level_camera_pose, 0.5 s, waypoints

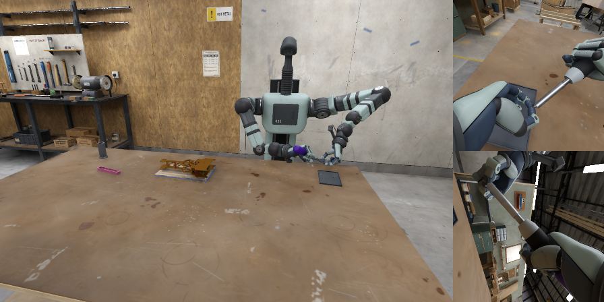R 371 406 975, 38 42 -82, 65 -75 -8, 0, tips 29 54 86, 16 30 59, 5 29 58, -8 27 55. L 458 456 1079, -78 63 4, -26 -38 89, 0, tips 15 -32 90, 16 -43 92, 5 -38 53, -8 -37 47. Base. Camera 526, 0 34 94, 100 0 0
R593602494538542418565425492000t500500500i500500500m500500500r500500500 L615614520422563504474462589000t500500500i500500500m500500500r500500500 B500500500

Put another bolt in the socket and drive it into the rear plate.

R593602494538542418565425491000t499504497i501508488m501508489r499509489 L614614520422562504474462589000t502487492i503511492
